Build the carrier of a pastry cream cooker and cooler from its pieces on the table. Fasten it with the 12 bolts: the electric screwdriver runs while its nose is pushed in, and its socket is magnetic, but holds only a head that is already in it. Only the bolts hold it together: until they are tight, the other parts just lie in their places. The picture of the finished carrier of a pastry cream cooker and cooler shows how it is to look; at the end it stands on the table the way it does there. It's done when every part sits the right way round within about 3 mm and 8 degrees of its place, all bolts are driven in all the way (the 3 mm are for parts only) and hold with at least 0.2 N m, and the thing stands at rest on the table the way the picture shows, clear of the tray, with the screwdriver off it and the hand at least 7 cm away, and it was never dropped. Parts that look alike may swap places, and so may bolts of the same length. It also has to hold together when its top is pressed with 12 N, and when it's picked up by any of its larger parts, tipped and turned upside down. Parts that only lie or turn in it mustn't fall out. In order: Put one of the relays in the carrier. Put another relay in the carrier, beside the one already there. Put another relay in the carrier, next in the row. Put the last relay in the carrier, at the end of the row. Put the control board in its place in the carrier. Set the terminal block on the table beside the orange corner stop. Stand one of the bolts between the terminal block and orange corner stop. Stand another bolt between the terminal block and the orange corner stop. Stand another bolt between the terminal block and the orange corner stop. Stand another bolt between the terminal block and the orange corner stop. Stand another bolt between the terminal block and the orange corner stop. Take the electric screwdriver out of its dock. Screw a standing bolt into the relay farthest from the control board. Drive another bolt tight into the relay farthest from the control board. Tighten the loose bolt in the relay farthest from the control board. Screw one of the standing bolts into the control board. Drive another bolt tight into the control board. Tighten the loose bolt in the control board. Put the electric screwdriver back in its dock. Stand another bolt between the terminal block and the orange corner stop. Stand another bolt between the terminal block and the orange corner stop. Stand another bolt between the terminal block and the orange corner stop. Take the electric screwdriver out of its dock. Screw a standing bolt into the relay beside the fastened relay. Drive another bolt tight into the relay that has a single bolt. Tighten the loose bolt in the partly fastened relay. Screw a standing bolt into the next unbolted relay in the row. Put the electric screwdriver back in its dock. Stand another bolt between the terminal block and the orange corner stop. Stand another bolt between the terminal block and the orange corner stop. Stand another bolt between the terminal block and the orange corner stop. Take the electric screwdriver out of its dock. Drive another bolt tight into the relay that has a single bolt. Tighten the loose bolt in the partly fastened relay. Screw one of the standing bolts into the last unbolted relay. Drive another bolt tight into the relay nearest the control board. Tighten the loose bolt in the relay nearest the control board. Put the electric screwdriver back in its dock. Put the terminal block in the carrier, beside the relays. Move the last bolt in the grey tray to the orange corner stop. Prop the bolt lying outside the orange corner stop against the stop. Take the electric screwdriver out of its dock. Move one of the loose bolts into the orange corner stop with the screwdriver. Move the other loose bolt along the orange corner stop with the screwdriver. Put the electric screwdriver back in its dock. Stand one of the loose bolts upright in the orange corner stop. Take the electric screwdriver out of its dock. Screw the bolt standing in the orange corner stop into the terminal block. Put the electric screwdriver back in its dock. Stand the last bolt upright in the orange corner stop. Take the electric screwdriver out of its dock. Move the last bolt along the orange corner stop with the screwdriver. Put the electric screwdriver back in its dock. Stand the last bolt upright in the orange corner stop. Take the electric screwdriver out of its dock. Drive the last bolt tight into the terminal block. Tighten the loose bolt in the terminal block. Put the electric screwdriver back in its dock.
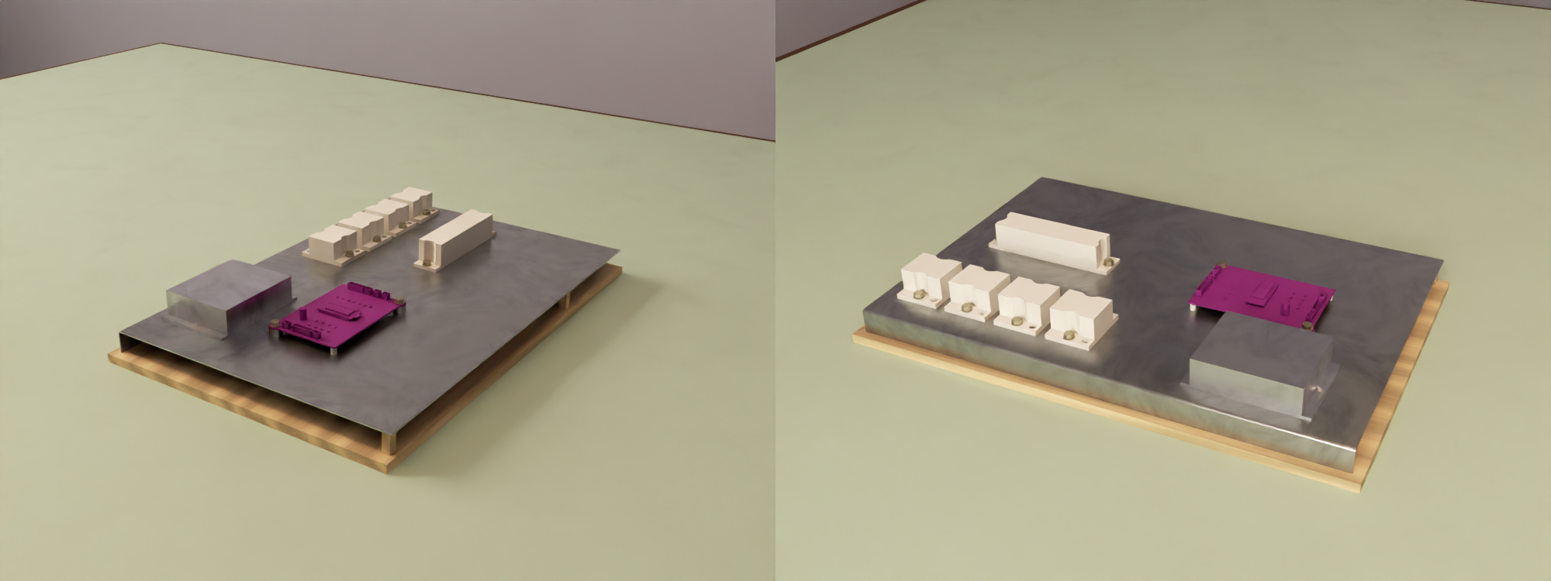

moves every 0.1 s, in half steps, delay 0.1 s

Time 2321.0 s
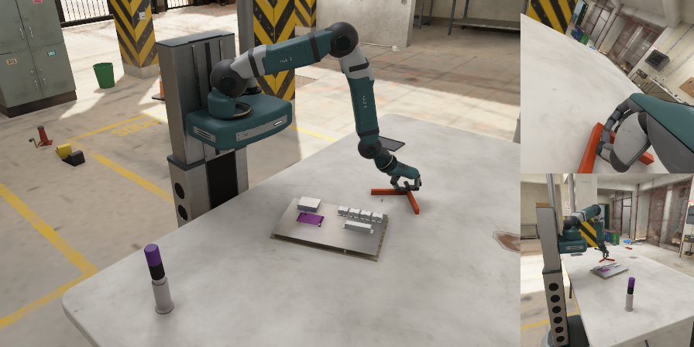C527 R620692577516598511597486482000t518536606i519554608m507543571e557560573

hold
hold
hold
hold
hold
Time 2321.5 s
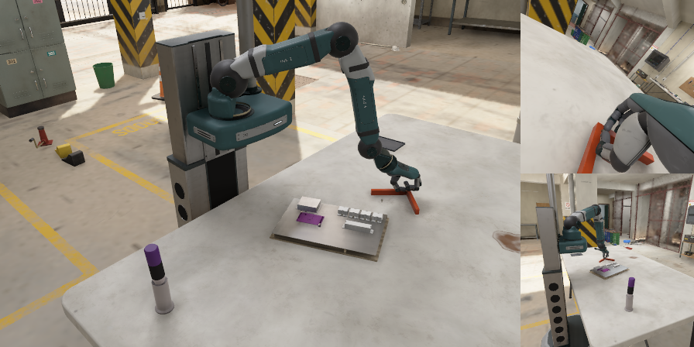C527 R620692577516598511597486482000t518536606i519554608m507543571e557560573

Rt500499501
hold
hold
hold
hold
